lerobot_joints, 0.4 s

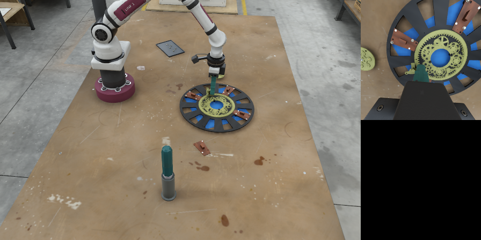R joints 1 44 98 -11 44 -6, 426 -7 797, 0 0 -100, -11 -99 0, 0. Camera 385 -996 1563, -7 72 -69, 100 10 0
{"j1.pos": 1.0, "j2.pos": 44.4, "j3.pos": 98.1, "j4.pos": -11.0, "j5.pos": 43.5, "j6.pos": -6.4, "grip.pos": 0}

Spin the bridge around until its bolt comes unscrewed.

{"j1.pos": 0.9, "j2.pos": 44.6, "j3.pos": 98.1, "j4.pos": -10.9, "j5.pos": 43.1, "j6.pos": -6.2, "grip.pos": 1}
